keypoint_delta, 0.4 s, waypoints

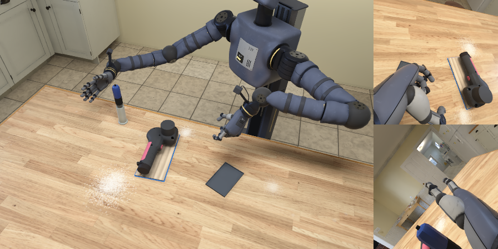R -351 802 1037, 54 -1 -84, -84 -6 -54, 48, tips 68 88 87, 34 146 93, 5 157 98, -23 148 93, -50 124 82. L 122 827 822, -61 65 46, 26 -38 89, 39, tips 15 -10 115, 15 -84 116, 6 -44 75, -10 -41 66, -21 -39 60. Base. Camera 1016, 0 70 71, 100 0 0

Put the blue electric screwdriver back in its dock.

R500500500t500500500i500500501m500500501r500500500l500500501 L533484490502497505499501497t500500500i500500500m500500500r500500500l500500499 B500500500
